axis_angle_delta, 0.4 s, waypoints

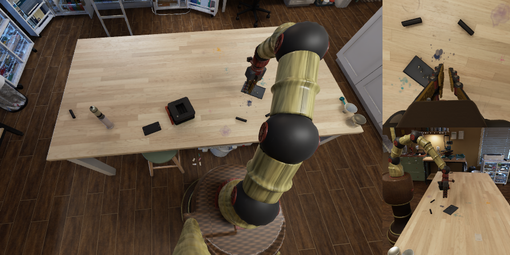R 649 -216 111, -3 -1 -100, -25 97 0, 13. Base. Camera 40 183 966, 41 -4 -91, -9 -100 0

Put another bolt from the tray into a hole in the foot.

position: 2.6 -8.8 -2.7; rotation: -0.01 -0.06 -1.00 19.1
base: 0.0 0.0 0.0
